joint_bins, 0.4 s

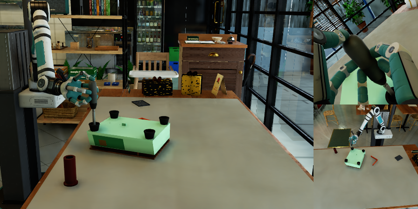R joints 68 21 124 136 63 20, 440 -518 247, 87 -49 0, -3 -5 -100, 57, tips 0 -54 145, 20 -5 145, 19 20 144, -22 17 143, -20 -6 145. Torso joints 534. Base. Camera 712 -1854 573, -1 96 -27, 100 1 2

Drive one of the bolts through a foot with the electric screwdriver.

127 128 128 129 128 128 68 128 128 128 128 128 128 128 128 128 128 128 128 128 128 128 128 128 128 128
